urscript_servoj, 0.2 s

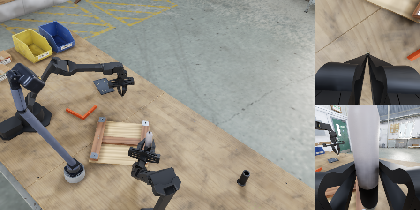R joints 68 -11 154 -134 63 -26, 308 -206 192, 88 47 0, 47 -88 0, 32. L joints 33 32 63 0 81 89, 501 185 119, 6 -4 -100, -83 55 -7, 2. Camera -453 -778 1339, 59 43 -69, 66 -74 10
servoj([1.1851, -0.1861, 2.6907, -2.3346, 1.0965, -0.4489]) # right
rq_move(132) # right
servoj([0.5729, 0.5663, 1.0943, 0.0025, 1.4088, 1.5620]) # left
rq_move(248) # left

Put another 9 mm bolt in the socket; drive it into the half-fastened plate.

rq_move(172) # right
servoj([0.6639, 0.5877, 1.0391, 0.0032, 1.4392, 1.4156]) # left
rq_move(255) # left
